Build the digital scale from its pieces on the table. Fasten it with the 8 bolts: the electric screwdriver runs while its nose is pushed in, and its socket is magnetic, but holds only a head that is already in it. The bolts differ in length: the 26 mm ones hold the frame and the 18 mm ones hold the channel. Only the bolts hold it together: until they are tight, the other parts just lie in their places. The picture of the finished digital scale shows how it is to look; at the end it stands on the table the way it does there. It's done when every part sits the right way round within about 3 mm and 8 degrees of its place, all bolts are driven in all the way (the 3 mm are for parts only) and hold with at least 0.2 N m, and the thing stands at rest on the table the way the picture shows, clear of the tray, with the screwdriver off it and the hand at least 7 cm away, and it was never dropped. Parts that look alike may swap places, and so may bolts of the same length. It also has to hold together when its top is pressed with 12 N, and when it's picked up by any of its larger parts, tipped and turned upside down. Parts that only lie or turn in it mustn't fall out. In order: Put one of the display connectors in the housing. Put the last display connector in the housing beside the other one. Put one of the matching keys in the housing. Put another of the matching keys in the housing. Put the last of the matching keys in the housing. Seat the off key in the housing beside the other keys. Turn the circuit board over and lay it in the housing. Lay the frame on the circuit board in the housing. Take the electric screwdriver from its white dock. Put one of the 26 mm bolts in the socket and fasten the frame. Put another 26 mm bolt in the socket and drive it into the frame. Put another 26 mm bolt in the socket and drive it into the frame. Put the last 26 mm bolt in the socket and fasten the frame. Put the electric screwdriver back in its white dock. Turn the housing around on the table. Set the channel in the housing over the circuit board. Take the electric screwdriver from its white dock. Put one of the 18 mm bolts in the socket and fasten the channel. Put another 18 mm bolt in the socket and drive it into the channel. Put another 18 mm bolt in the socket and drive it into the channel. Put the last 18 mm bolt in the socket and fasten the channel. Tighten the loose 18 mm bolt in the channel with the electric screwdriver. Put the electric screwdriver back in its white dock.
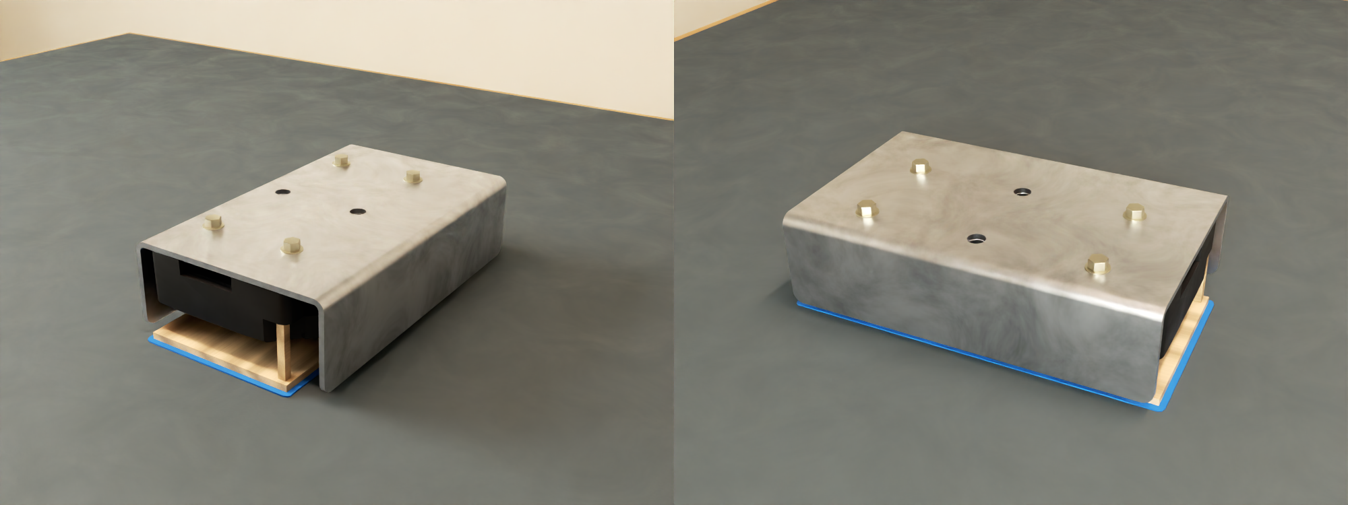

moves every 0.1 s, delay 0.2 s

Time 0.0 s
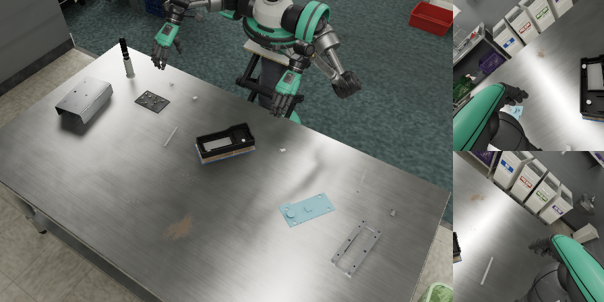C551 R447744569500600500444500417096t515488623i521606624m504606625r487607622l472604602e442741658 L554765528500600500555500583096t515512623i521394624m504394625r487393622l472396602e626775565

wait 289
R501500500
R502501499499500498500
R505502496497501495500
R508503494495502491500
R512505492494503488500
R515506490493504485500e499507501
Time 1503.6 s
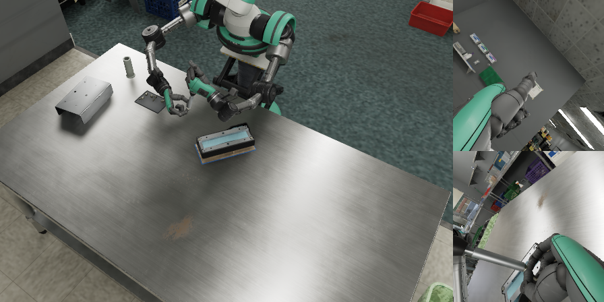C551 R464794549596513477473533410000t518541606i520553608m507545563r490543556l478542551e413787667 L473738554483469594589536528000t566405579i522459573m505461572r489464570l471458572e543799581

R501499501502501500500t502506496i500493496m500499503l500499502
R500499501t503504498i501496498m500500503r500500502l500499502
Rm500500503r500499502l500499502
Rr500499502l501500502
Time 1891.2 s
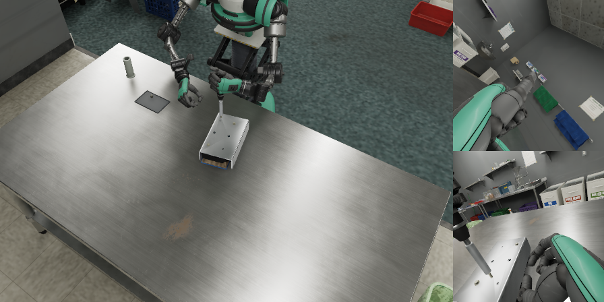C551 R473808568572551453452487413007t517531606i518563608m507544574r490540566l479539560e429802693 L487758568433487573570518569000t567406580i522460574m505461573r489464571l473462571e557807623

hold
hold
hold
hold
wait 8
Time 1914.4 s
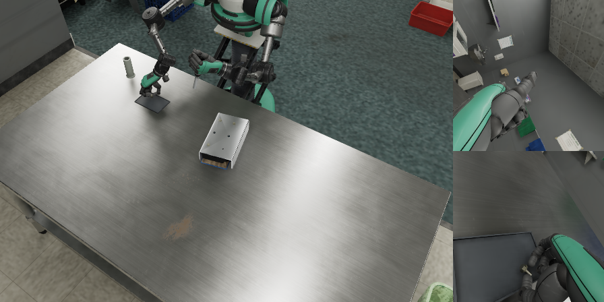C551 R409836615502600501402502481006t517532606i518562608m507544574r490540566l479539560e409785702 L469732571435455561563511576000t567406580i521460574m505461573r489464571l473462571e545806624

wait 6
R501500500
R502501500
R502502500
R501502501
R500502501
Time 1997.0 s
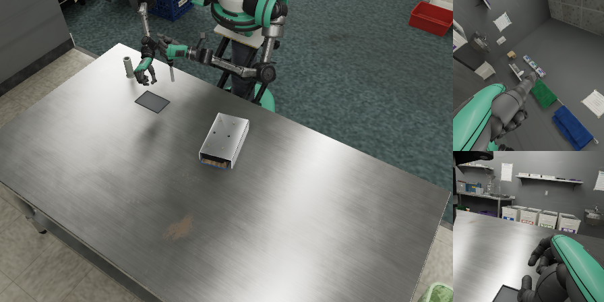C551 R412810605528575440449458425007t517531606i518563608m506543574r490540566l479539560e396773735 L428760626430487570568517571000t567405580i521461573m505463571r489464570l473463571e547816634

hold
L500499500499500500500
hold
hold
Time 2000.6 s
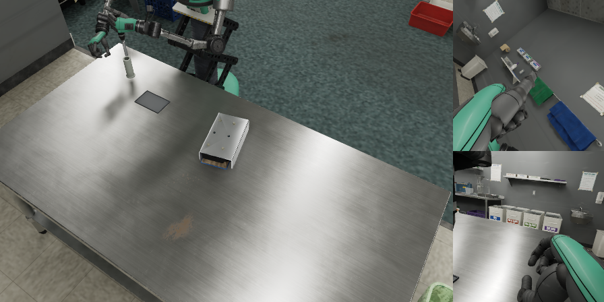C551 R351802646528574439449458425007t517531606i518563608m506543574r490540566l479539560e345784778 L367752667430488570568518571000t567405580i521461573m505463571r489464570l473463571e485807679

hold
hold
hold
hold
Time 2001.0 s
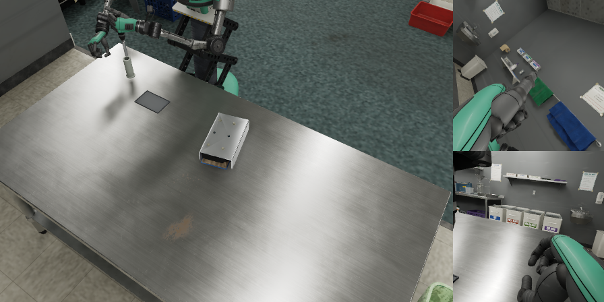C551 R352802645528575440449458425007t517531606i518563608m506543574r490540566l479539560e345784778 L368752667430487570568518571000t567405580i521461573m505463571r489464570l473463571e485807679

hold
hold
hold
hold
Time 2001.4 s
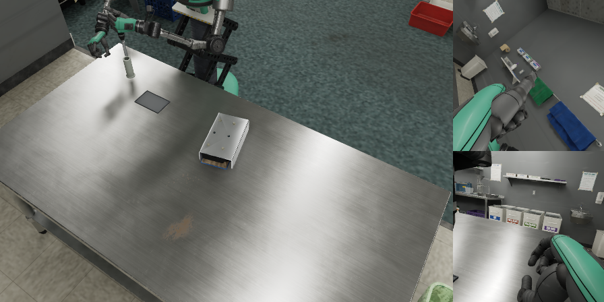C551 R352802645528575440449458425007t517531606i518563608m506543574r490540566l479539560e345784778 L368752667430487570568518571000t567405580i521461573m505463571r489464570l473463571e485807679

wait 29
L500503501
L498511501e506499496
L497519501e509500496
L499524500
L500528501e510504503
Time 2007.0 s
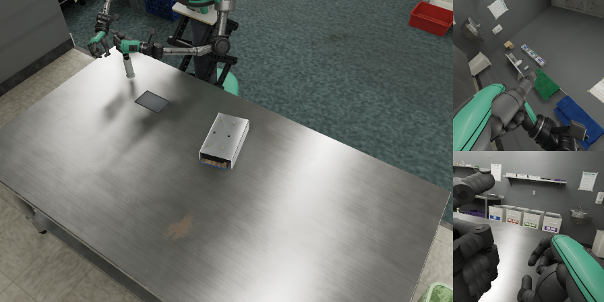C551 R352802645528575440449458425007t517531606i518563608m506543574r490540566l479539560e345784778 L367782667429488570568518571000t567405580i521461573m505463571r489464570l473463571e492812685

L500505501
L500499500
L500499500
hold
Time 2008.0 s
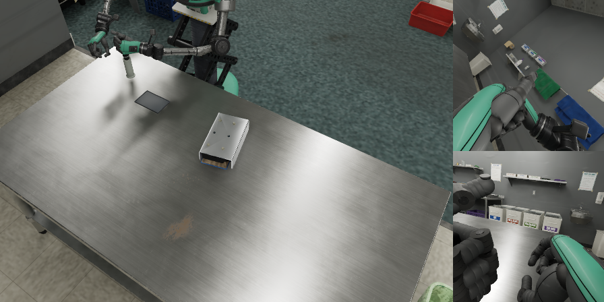C551 R352802645528575440449458425007t517531606i518563608m506543574r490540566l479539560e345784778 L367783667429488570568518571000t567405580i521461573m505463571r489464570l473463571e492812685

Li500487518m500486520r500487519l498488510
Li501470527m500462537r499469531l497476518
Li500464525m499459532r496466528l497476516
L500500501501500501500i500477512m499473516r498472515l498485508
Li502489505m500488504l499492503
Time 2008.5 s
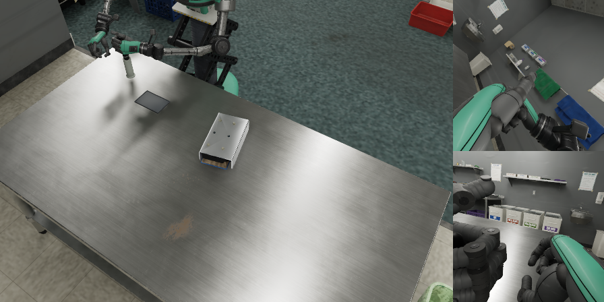C551 R352802645528575440449458425007t517531606i518563608m506543574r490540566l479539560e345784778 L367783667429489570568518571000t565405580i521441597m504440602r487444597l470446586e492812685

Li501494502m500493502r500493502l499494501
Li501495501l499496501
L502499501501500500500r500498500
L505497500503500500500
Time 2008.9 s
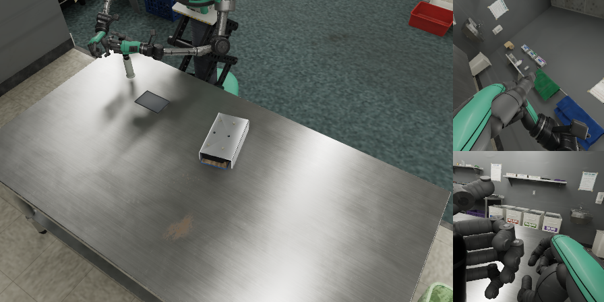C551 R352802645528575440449458425007t517531606i518563608m506543574r490540566l479539560e345784778 L367783667429488570568518572000t565404580i523421605m505418611r486423606l469432591e492812685

L507496499504501500500
L508494499504501501500
L507492499504500501500
L506489498504500500500
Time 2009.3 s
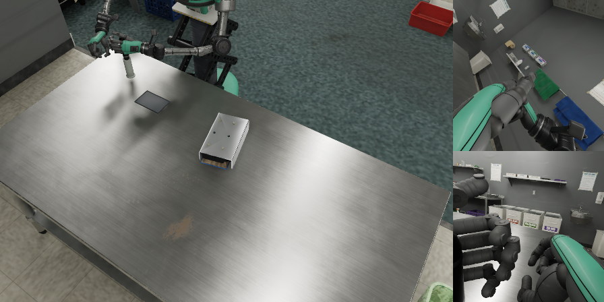C551 R352802645528575440449458425007t517531606i518563608m506543574r490540566l479539560e345784778 L369782667430485570568515572000t565404580i523419605m505416611r486422606l468432591e494812685

L504482499
L502474499
L501469499
L500467500
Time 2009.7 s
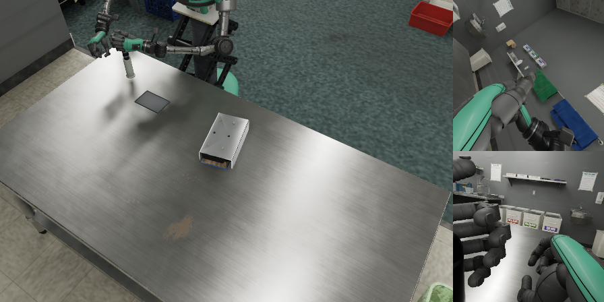C551 R352802645528575440449458425007t517531606i518563608m506543574r490540566l479539560e345784778 L372775666430482569568512572000t565404580i523419605m505416611r486422606l468432591e496810681

L500467500
L501467500e503481476
L500470500
L499475501
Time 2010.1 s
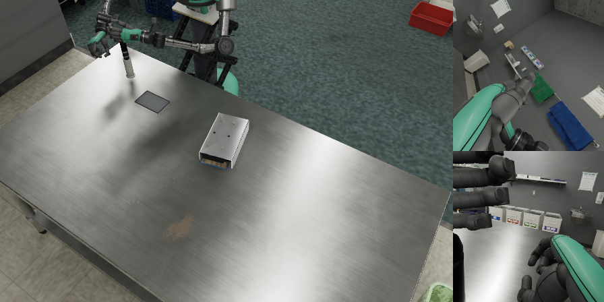C551 R352802645528575440449458425007t517531606i518563608m506543574r490540566l479539560e345784778 L372761666430482569568512572000t565404580i523419605m505416611r486422606l468432591e498803671

L499484501500500501500
L500494501
L500499500
hold
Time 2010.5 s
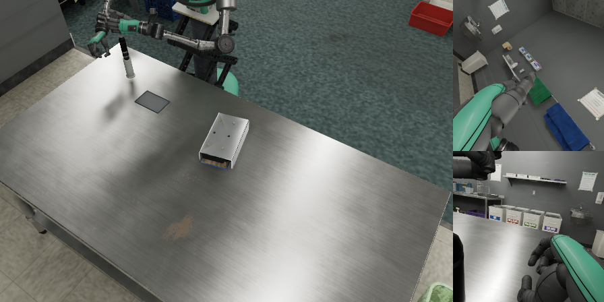C551 R352802645528575440449458425007t517531606i518563608m506543574r490540566l479539560e345784778 L371752666430481569568513572000t565404580i523419605m505416611r486422606l468432591e497799667

hold
hold
hold
hold
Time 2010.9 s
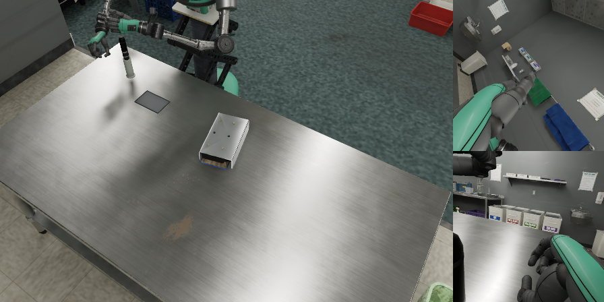C551 R352802645528575440449458425007t517531606i518563608m506543574r490540566l479539560e345784778 L371752666430481569568513572000t565404580i523419605m505416611r486422606l468432591e497799667

hold
hold
hold
hold
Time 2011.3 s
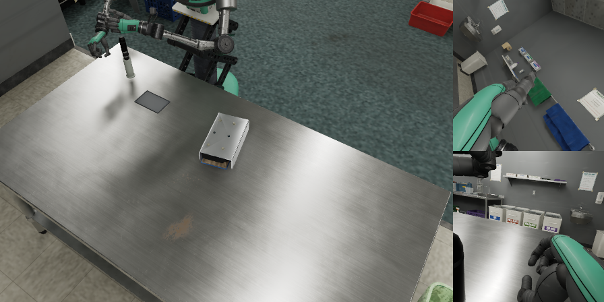C551 R352802645528575440449458425007t517531606i518563608m506543574r490540566l479539560e345784778 L371752666430481569568513572000t565404580i523419605m505416611r486422606l468432591e497799667

done
